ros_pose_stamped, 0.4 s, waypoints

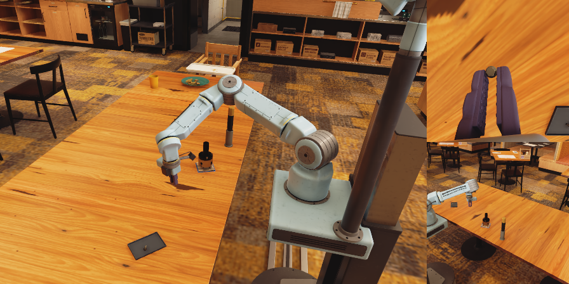R 572 2 97, -8 -9 -99, -86 51 3, 10. Base. Camera 219 992 881, 17 -85 -49, -97 -22 4
pose: {position: {x: 0.5722, y: 0.0021, z: 0.0973}, orientation: {x: 0.497, y: -0.866, z: 0.020, w: 0.060}}
gripper: {position: 0.0104}
base: {forward: 0.0000, left: 0.0000, turn_left: 0.000}

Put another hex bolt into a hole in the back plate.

pose: {position: {x: 0.5641, y: -0.1578, z: 0.1143}, orientation: {x: 0.333, y: -0.911, z: 0.067, w: 0.234}}
gripper: {position: 0.0005}
